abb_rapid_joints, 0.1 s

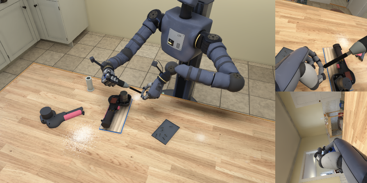R joints 54 4 -31 68 114 -31 65, 691 76 352, -5 74 67, 83 41 -39, 0, tips 36 65 102, 20 39 68, 5 37 69, -9 32 68, -22 29 65. L joints 87 56 -87 121 54 -65 132, 559 136 173, 26 -68 -68, -75 -59 30, 0, tips 18 -39 106, 19 -51 108, 7 -45 63, -10 -43 56, -22 -41 51. Torso joints 585. Base. Camera 1151 725 1016, -49 -52 -70, -73 69 0
T_ROB_R: MoveAbsJ [54.1,3.9,-30.8,67.7,113.8,-30.8,65.5], vmax, fine, tool0;
T_ROB_R: g_MoveTo 0.0;
T_ROB_R: Set_thumb [35.8,65.2,102.2];
T_ROB_R: Set_index [20.0,38.8,68.3];
T_ROB_R: Set_middle [5.1,36.9,68.9];
T_ROB_R: Set_ring [-9.2,32.4,67.6];
T_ROB_R: Set_little [-21.6,28.6,65.2];
T_ROB_L: MoveAbsJ [87.3,56.0,-86.5,121.4,53.9,-64.7,132.5], vmax, fine, tool0;
T_ROB_L: g_MoveTo 0.0;
T_ROB_L: Set_thumb [18.0,-38.9,106.3];
T_ROB_L: Set_index [19.2,-50.8,108.3];
T_ROB_L: Set_middle [6.6,-44.9,62.7];
T_ROB_L: Set_ring [-9.7,-43.0,56.0];
T_ROB_L: Set_little [-22.1,-41.5,51.0];
Set_torso [585.4];
Set_base [0.0,0.0,0.0];

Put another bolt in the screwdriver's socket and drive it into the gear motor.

T_ROB_R: MoveAbsJ [54.1,4.1,-31.2,68.0,113.6,-30.4,66.3], vmax, fine, tool0;
T_ROB_R: Set_thumb [33.8,73.3,97.1];
T_ROB_R: Set_index [19.4,45.7,54.1];
T_ROB_R: Set_middle [4.6,44.0,51.9];
T_ROB_R: Set_ring [-9.3,39.4,46.6];
T_ROB_R: Set_little [-22.3,38.7,49.3];
T_ROB_L: MoveAbsJ [88.2,57.4,-87.5,120.1,58.7,-60.3,129.3], vmax, fine, tool0;
T_ROB_L: Set_thumb [20.8,-54.0,95.1];
T_ROB_L: Set_index [21.4,-39.9,102.1];
T_ROB_L: Set_middle [6.6,-45.0,62.7];
T_ROB_L: Set_ring [-9.8,-43.2,55.8];
T_ROB_L: Set_little [-21.6,-41.5,51.6];
Set_torso [586.6];
Set_base [-0.2,0.0,0.0];
